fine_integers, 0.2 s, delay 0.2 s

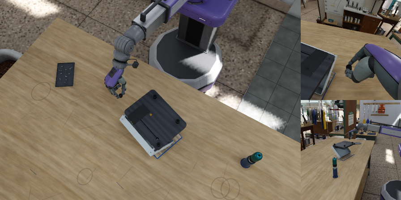R 796 9 198, 14 38 -91, 94 -35 0, 0, tips 15 35 122, 15 64 122, 7 33 78, -8 30 71, -17 31 63. Base. Camera 1144 404 1300, -33 -22 -92, -52 85 -2
79605,906,19767,-23477,-16357,-5018,0,1472,3494,12153,1548,6414,12231,665,3348,7819,-828,2969,7111,-1737,3104,6349,0,0,0

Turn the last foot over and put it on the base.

83029,6958,20308,-21851,-15209,-6886,0,1511,3965,11993,1626,5987,12149,658,3328,7805,-842,2958,6968,-1670,3125,6413,-7,-13,-1
